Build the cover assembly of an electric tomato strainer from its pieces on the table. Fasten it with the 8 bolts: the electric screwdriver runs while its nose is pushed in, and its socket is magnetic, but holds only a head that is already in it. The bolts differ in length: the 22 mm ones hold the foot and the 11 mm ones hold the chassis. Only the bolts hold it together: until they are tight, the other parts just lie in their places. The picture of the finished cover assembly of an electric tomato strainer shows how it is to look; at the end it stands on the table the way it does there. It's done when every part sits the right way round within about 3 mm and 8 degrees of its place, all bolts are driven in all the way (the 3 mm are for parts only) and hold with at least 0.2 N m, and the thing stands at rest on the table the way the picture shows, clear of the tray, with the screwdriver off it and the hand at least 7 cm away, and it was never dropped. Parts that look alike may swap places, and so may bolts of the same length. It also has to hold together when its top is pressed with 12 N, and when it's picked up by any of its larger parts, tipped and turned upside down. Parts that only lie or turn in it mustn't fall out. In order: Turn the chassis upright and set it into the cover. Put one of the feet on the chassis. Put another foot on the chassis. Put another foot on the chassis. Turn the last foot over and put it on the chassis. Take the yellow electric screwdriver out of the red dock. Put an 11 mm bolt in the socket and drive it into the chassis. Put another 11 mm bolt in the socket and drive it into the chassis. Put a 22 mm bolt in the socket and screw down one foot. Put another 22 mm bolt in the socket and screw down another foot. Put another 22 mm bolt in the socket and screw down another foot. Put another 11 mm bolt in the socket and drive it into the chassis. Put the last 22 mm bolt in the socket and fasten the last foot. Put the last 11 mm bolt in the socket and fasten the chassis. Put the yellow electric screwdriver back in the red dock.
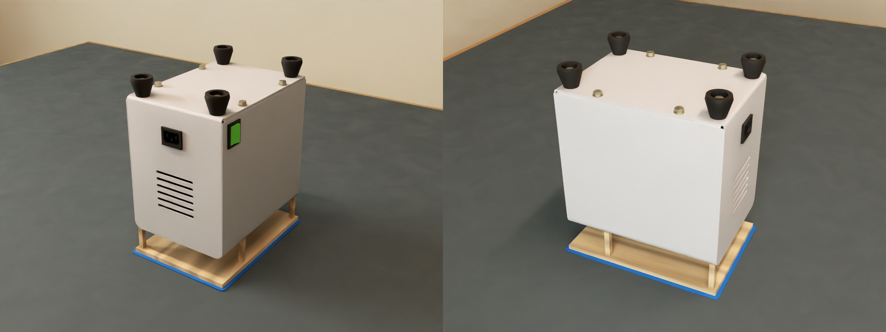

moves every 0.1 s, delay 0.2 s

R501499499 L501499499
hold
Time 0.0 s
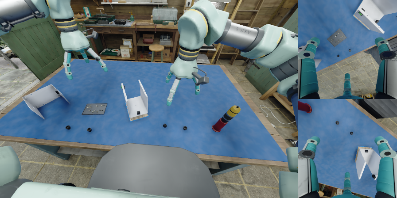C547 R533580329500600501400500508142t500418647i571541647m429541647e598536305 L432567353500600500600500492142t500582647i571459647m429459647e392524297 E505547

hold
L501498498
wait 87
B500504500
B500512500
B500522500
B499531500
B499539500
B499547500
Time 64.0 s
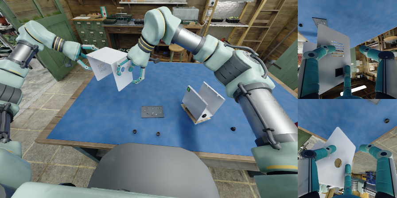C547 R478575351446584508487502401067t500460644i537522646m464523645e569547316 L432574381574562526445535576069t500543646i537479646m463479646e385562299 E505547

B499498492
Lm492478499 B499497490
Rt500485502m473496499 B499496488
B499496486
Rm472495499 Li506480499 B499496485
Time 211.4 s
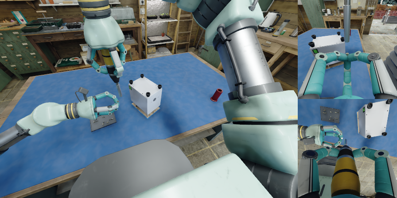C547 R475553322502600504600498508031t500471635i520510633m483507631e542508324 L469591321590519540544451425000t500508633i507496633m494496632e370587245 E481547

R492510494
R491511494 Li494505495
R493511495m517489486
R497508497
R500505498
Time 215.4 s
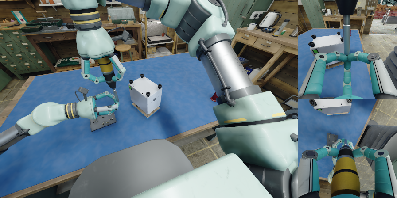C547 R469558319503600499516498401031t500470635i521509633m483507631e534518328 L469590321590519540544451425000t500508633i507495633m494496633e370587245 E481547

Lt500495496
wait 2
R502500498
hold
R502501499
R502501499500497500500
R503501499500490500500
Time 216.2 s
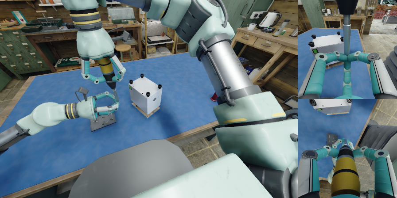C547 R469558319503600499516498401031t500470635i521509633m483507631e534518328 L469591321590519540544451425000t500508633i507495633m494496633e370587245 E481547

R503501499500483500500
R503500499500478500500
R503500499500476500500 Li495507494
R503500499501476500500
R503500499501476500500
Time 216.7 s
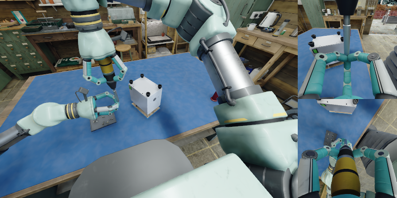C547 R469559319503600499535498406031t500470635i521509633m483507631e535517328 L469591321590519540544451425000t500508633i507495633m494496633e370587245 E481547

R503500499500476500500
R503500499500476500500
R503500499500476500500
R503500499500476500500
R503500499500475500500
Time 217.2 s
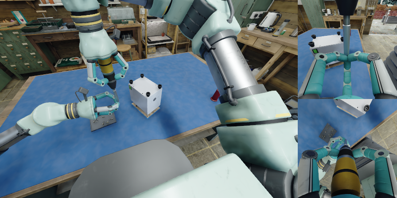C547 R470559319503600501564499424031t500470635i521509633m483507631e536515327 L469591321590519540544451425000t500508633i507495633m494496633e370587245 E481547

R503500499500475500500
R503500499500475500500
R503500499500476500500
R503500500500476500500
R503499500500476500500
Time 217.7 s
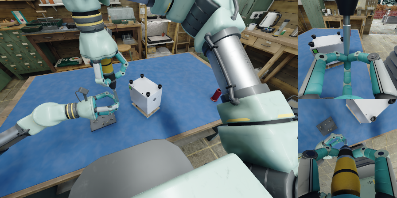C547 R470559319503600502587499451031t500470635i521509633m483507631e537514326 L469591321590519540544451425000t500508633i507495633m494496633e370587245 E481547

R502499500500476500500
R502499500500476500500e500502502
R502500500500476500500
R503500500500476500500
R503500500500476500500
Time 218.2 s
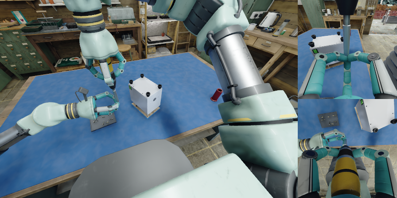C547 R470559320502600503599498483031t500470635i521509633m483507631e538512326 L469591321590519540544451425000t500508633i507495633m494496633e370587245 E481547

R503500500500481500500
R502500500500493500500
R502500499500505500500
R501500498500513500500
R501499498500514500500
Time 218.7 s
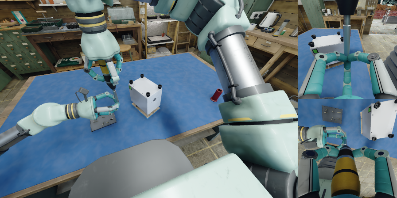C547 R471559320501600504600499508031t500470635i521509633m483507631e539513326 L469591321590519540544451425000t500508633i507495633m494496633e370587245 E481547

R502498498
R502498499 Lm504501499
R502498499
hold
hold
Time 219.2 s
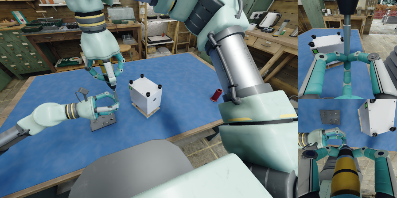C547 R471559320502600503600499494031t500470635i521509633m483507631e539513326 L469591321590519540544451425000t500508633i507495633m494496633e370587245 E481547

hold
Ri481487485
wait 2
R502498499
R502496499
R503493500500499500500
R504489501500497500500 Li494506494
R508486503501493500500t500516492 Li495505495m505503496
R511484504501490500500
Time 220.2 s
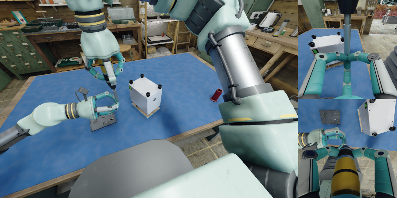C547 R471558320502600503600498494031t500470635i521509633m483507631e539512326 L469591321590519540544451425000t500508633i507496633m494496633e370587245 E481547

R512486504501490500500
R510489503500492500500m516489487
hold
R504495500
R502497499
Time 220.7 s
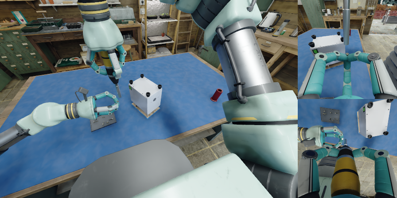C547 R474554322502600504600498506031t500470635i521509633m483507631e542509324 L469591321590519540544451425000t500508633i507496633m494496632e370587245 E481547

hold
hold
Rt500516491
hold
hold
hold
hold
Li494505496
hold
hold
Li494505495
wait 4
R501498499
R499500498
R496503497
R493508495
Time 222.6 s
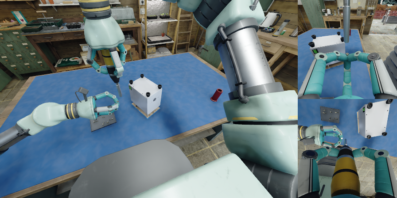C547 R475553322502600504600498507031t500470635i521509633m483507631e542508324 L469591321590519540544451425000t500508633i507496633m494496632e370587245 E481547

R491511494
R493512494
R496510495
R499507496
R500503498500502500500
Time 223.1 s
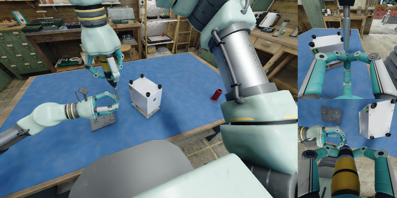C547 R472557321502600504600498507031t500470635i521509633m483507631e539511325 L469591321590519540544451425000t500508633i507496633m494496632e370587245 E481547

R501501498500509500500
R501500498500516500500
R501500498500522500500t500515492 Lt500496497i494505495
R501500498500523500500 Lm504503498
R500500498500524500500t500516492
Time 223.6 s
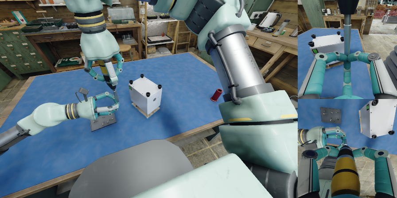C547 R471559320502600504600498499031t500470635i521509633m483507631e538512326 L469591321590519540544451425000t500508633i507495633m494496633e370587245 E481547

R500500498500524500500 Lm505503497
R500499498500524500500i481487485 Lm504502497
R500499498500524500500
R500500498500524500500
R500500498500524500500e496509504
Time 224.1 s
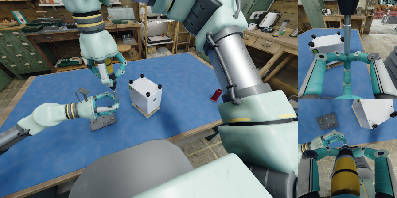C547 R470559319503600503594498465031t500470635i521509633m483507631e537513326 L469591321590519540544451425000t500508633i507495633m494496633e370587245 E481547

R500500498500524500500
R500500498500524501500
R500499499500524501500m515489487
R500499499500523500500
R500499499500523500500 Lm504503498
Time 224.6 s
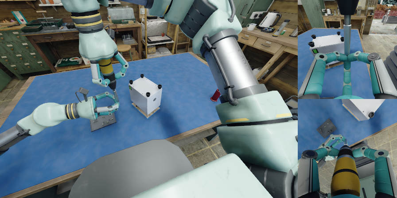C547 R470559319504600501576498435031t500470635i521509633m483507631e536515327 L469591321590519540544451425000t500508633i507495633m494496633e370587245 E481547

R500499499500524500500
R500499499500524500500
R500499499500524500500
R500499499500523500500 Lm504502498
R500500499500524500500
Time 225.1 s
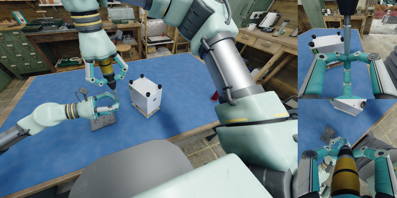C547 R469559319503600500549498413031t500470635i521509633m483507631e535516328 L469591321590519540544451425000t500508633i506495633m494496633e370587245 E481547

R500500499500524500500
R500499500500524500500
R500498500500523500500 Lm505503496
R501498500500519500500
R501498499501507500500t500516491
